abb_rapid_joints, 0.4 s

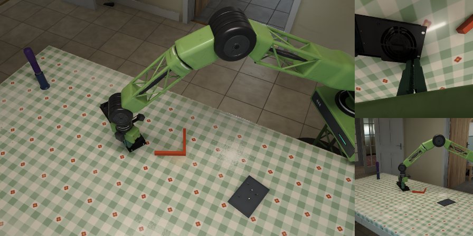R joints 2 59 73 0 47 -48, 1047 -30 24, 0 0 -100, -72 70 0, 4. Torso joints 605. Base. Camera 978 693 1084, -12 -61 -78, -98 19 0
MoveAbsJ [1.8,59.0,73.3,0.0,47.4,-47.7], vmax, fine, tool0;
g_MoveTo 4.4;
Set_torso [605.0];
Set_base [0.0,0.0,0.0];

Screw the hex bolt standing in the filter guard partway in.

MoveAbsJ [1.8,59.1,73.3,0.1,47.2,-47.2], vmax, fine, tool0;
g_MoveTo 0.0;
Set_base [-0.1,0.1,0.0];
